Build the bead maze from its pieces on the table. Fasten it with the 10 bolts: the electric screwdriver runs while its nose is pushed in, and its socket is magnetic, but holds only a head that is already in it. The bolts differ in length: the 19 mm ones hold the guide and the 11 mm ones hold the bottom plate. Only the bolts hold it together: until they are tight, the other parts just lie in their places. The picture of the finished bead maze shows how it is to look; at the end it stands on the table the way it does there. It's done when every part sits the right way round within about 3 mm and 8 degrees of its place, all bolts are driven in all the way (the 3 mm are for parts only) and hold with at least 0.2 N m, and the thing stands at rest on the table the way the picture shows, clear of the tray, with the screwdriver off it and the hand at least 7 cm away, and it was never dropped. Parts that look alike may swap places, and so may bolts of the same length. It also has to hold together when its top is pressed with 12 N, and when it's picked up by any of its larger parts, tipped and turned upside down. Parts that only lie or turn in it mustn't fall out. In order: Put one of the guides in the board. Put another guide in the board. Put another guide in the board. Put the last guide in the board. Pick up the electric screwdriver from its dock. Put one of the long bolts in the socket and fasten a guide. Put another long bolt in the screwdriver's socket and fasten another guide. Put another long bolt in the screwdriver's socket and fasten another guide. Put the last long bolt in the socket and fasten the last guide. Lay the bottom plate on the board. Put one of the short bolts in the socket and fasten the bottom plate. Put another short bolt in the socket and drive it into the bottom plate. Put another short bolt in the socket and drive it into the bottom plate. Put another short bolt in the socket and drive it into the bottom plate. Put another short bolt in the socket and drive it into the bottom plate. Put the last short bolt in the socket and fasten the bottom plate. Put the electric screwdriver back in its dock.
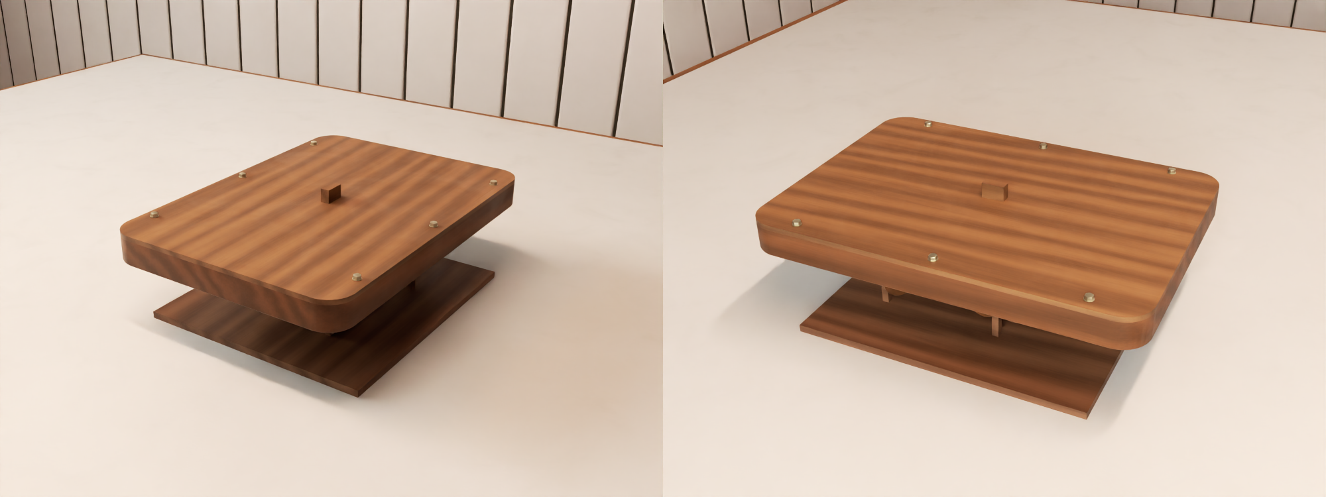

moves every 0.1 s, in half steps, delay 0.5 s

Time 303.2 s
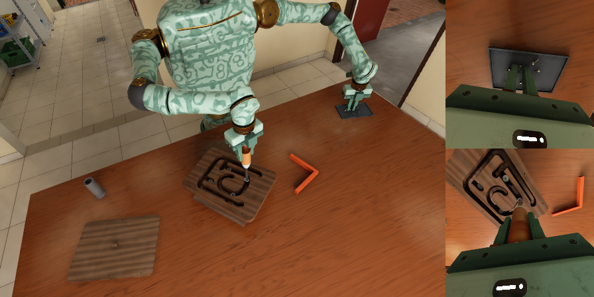C549 R504662376500600499583501556034e433605392 L634714480500600500600500493011e605622536

L500490498
L498474498500498500500
L492456495500494500500
L483444490500490502507
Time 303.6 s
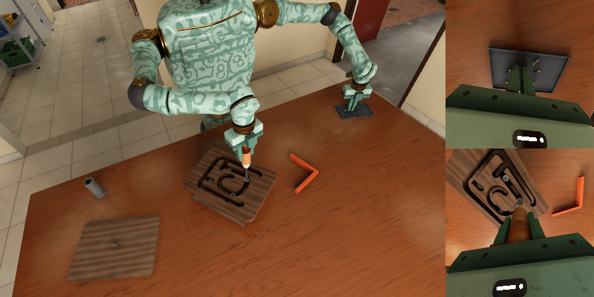C549 R504662376500600499583501556034e433605392 L634714480500600500600500493006e605622536

L464442479499478506500
L441452467499462512500
L420462457500450518500
L406468447498446520500
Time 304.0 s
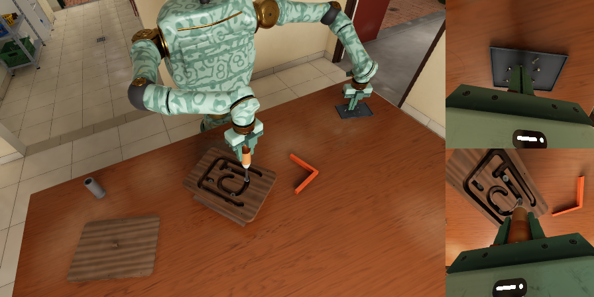C549 R504662376500600499583501556034e433605392 L634712480500600500600500493002e606620536

L401472445498446520500
L399474443500446520500
L399472445502448522500
L400470447504448526500
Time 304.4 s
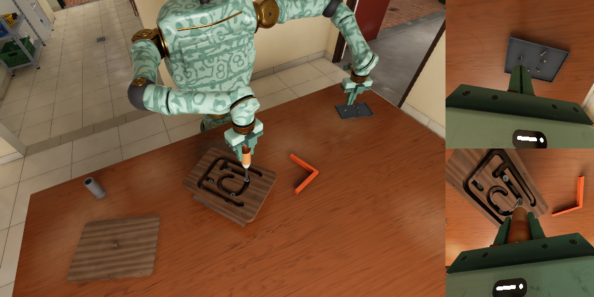C549 R504662376500600499583501556034e433605392 L627701476497600499600503509003e606613538

L402470449505448529500
L406472449505450531500
L405470445507450531500
L401468441509450531500
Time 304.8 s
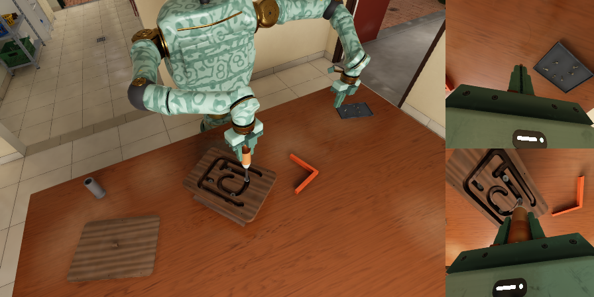C549 R504662376500600499583501556034e433605392 L604694463483598494584517551003e606618535

L399468441511450533500
L397472445515452535500
L400474447517454538500
L402476447519454540500
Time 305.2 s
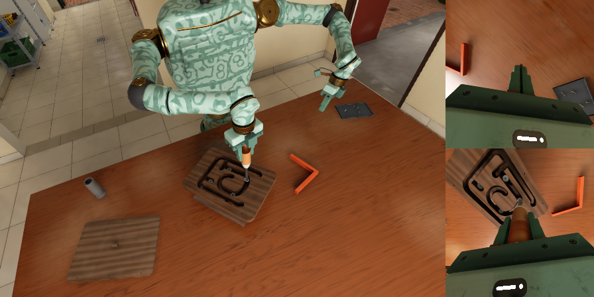C549 R504662376500600499583501556034e433605392 L584688452467594488556529578003e606624529

L405478445517456540500
L405482445515462537500
L403484443513468539500
L403488443509476539500
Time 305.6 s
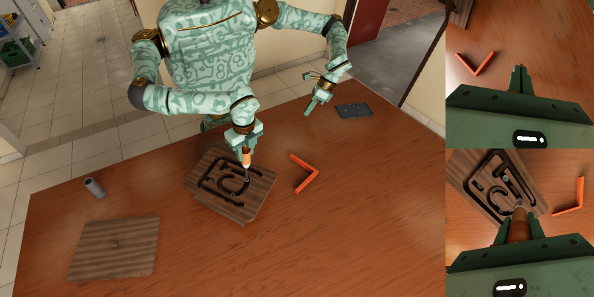C549 R504662376500600499583501556034e433605392 L563682440451585483518529594003e605633520

L407492445507482537500
L409494446507484537500
L420496453505484533500
L437496464504488524500
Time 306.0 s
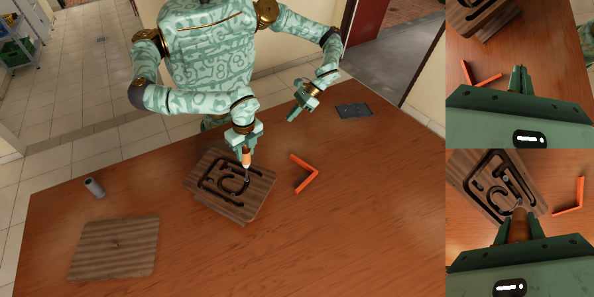C549 R504662376500600499583501556034e433605392 L545678430437574476486519597003e602639512

L462496478501492514500
L483498490
L496500498500498502500
hold
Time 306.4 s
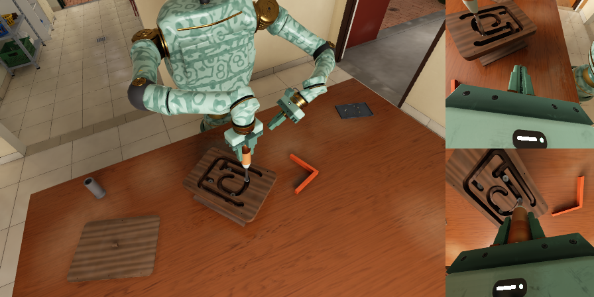C549 R504662376500600499583501556034e433605392 L523675417421554470468505595003e593652500

hold
hold
R500506500
R500498502
